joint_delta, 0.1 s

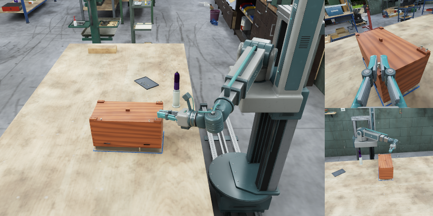R joints -59 81 47 47 -82 -85 -77, 529 367 213, 88 -44 -15, -46 -88 -8, 6. Torso joints 605. Base. Camera 527 1374 899, 0 -84 -55, -100 0 0

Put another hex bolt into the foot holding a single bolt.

R500493501501499501507494
